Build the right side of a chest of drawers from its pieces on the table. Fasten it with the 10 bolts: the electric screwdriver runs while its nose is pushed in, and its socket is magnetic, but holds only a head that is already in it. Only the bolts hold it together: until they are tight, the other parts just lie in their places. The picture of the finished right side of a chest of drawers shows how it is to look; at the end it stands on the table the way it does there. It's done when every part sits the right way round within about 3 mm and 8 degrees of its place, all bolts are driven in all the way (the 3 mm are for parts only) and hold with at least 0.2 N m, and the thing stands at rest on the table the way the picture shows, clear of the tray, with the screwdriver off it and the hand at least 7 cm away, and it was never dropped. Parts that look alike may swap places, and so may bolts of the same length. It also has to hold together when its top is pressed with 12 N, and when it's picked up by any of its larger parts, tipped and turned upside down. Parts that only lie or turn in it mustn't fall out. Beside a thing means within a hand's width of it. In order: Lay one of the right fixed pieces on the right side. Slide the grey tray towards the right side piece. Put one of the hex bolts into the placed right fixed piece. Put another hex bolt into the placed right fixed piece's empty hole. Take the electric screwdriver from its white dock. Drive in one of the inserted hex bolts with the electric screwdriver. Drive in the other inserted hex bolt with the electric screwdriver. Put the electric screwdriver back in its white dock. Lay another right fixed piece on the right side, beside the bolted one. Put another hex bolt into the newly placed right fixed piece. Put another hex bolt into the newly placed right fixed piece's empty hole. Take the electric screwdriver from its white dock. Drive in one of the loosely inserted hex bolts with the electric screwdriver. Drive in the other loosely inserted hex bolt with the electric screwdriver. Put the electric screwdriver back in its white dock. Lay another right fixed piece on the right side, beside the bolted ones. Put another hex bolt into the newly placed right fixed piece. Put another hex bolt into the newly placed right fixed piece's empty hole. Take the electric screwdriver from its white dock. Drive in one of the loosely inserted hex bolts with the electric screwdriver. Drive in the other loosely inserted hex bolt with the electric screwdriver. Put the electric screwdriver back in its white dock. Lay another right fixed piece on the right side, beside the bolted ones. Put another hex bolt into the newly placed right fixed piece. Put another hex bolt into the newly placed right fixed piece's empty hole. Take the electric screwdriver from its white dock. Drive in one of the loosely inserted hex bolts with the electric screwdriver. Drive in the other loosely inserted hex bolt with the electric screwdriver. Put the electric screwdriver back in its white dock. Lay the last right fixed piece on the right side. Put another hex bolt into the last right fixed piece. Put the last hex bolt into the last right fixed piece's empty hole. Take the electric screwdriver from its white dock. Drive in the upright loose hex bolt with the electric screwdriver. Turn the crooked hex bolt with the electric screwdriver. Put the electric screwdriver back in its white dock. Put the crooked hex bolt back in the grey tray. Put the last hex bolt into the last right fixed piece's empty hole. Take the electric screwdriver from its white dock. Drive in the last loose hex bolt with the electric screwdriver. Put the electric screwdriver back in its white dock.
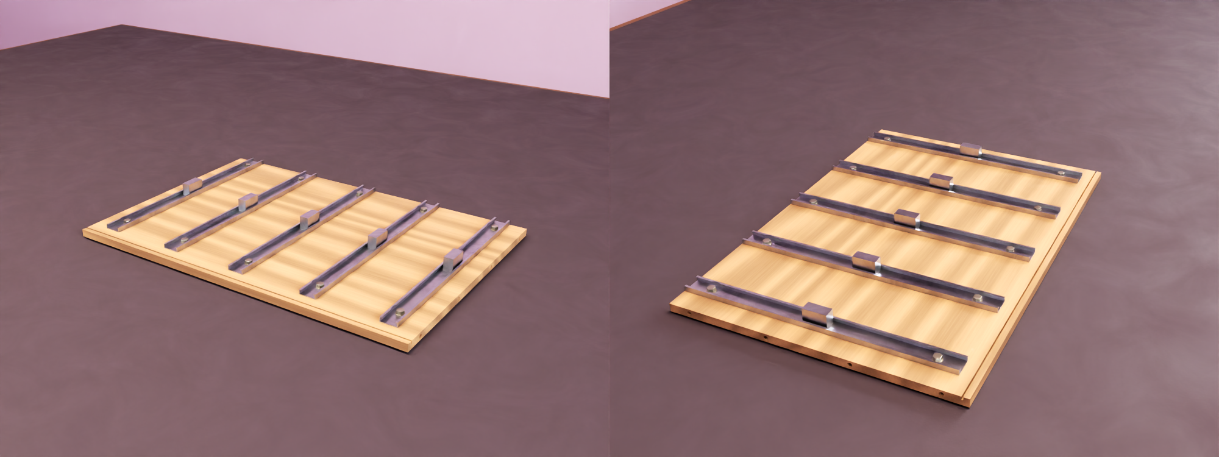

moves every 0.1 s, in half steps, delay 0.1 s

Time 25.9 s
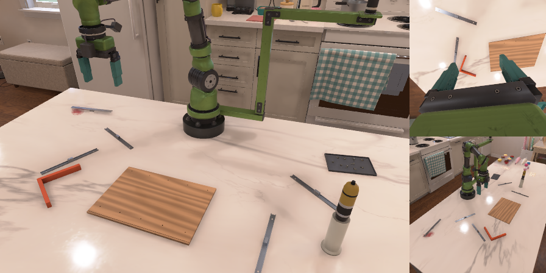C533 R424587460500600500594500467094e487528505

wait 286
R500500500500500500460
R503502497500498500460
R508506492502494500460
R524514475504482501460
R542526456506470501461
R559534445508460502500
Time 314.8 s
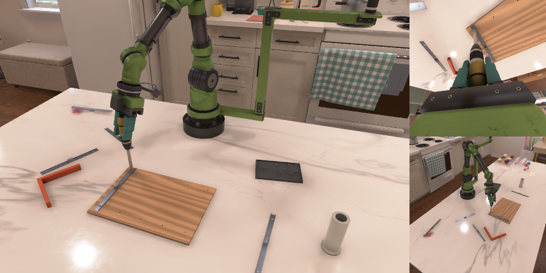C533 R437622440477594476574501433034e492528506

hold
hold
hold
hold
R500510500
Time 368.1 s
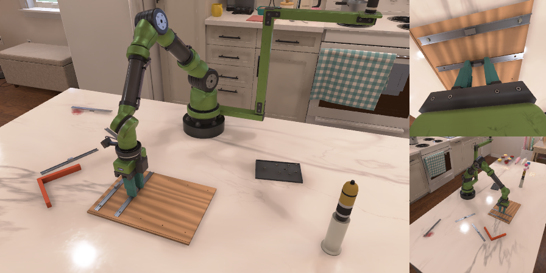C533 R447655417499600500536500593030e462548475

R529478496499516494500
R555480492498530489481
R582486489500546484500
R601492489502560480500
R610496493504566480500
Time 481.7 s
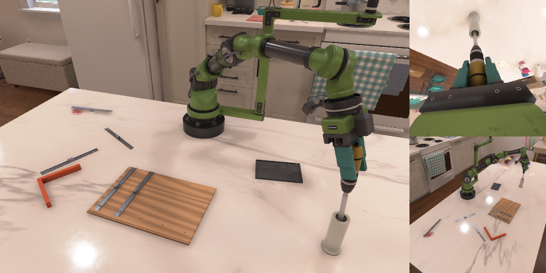C533 R576599370527591468576501565035e522561454

R415466514515500489500e428466509
R397486514519500486500
R390496515522502482500
R390500517521504480500
R391498519517506477500
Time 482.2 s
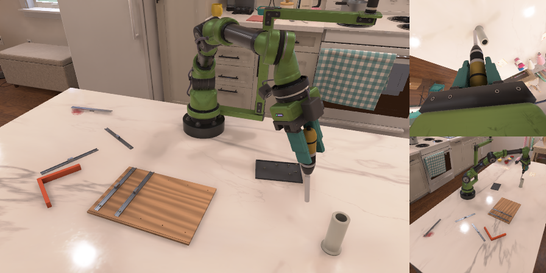C533 R551592374539590480575482563035e504552457

R393496521514510472500
R394494526513514470500
R394492526509516469500
R394490526503520468500
R392492525498524465500
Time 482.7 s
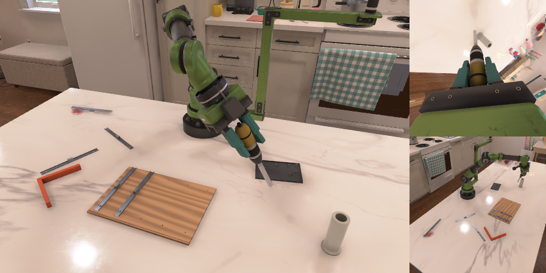C533 R522591380560578483573455551035e482546466

R392492527496526464500
R393492530491530465500
R395490530486534468500
R400488527484536472500
R409488525483534476500e474488564
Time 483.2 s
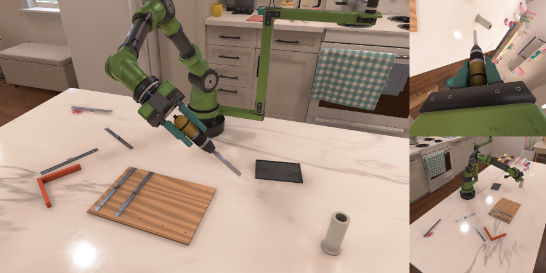C533 R493589388573554458568436536035e467540484

R436490519487524483500
R464494513492514490500
R487496505497506495500
hold
hold
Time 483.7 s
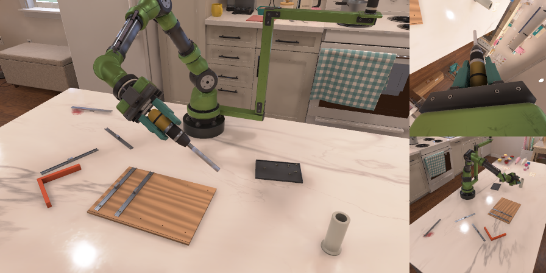C533 R481587391570542442566431531035e464538495

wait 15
R498500500
R494504501504502501500
R486508499509504504500
R470522497522508513500
R449536497536512520500
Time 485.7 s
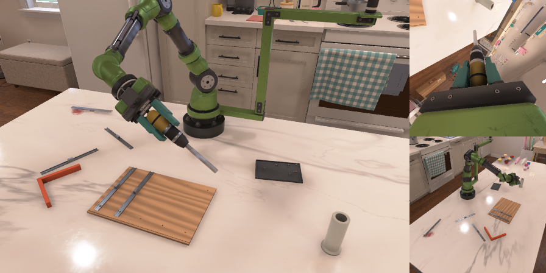C533 R480588391569545443568432528035e464538494

R433544498545520528500
R423548497548526535500
R418546500543532538500
R413546503538536541500
R413546503533538546500
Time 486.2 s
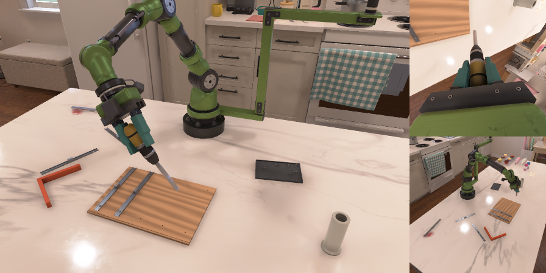C533 R462600391541580457586450488035e468539486

R414544501527538547500
R421542503517536545500
R431540505510530539500
R454538504506520528500
R475536503503512515500
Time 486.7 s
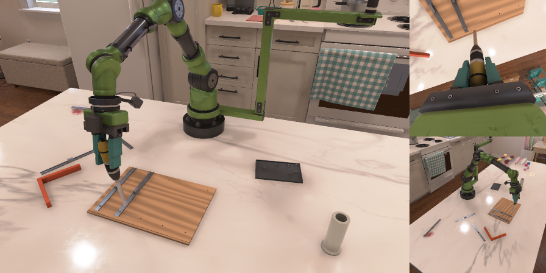C533 R440612392491595470587493451035e475539478

R492526500501504506500
R498514500
R500506500500500500500
hold
hold
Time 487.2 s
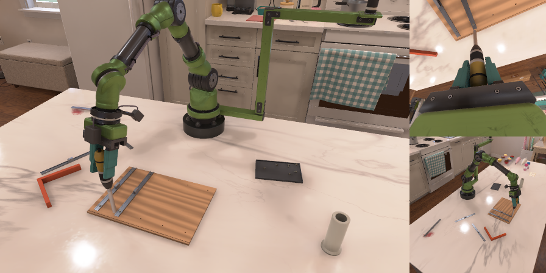C533 R437618392483595472585499447035e475541476

hold
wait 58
R503500503500498500500
R507502508500496500500
R508504510500494500500
R510506512
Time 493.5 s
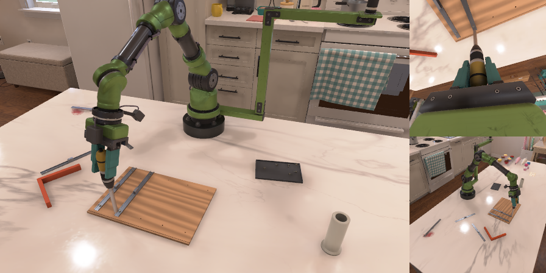C533 R437619393484595472586499448035e475540477

R508506512500498500500
R505504507
hold
R502498502
hold
